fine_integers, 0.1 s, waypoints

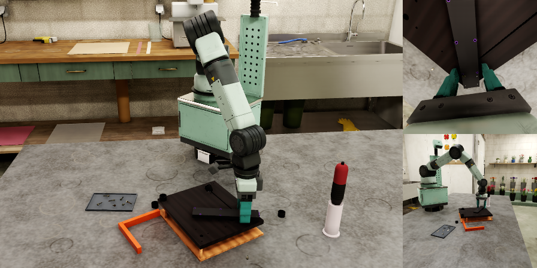R 353 355 67, 0 0 -100, -77 -63 0, 55. Camera 1141 840 712, -71 -58 -40, -63 78 0
35334,35464,6659,28375,-13415,41,5460

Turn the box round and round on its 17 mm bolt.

35302,35534,7951,28373,-13423,11,5460
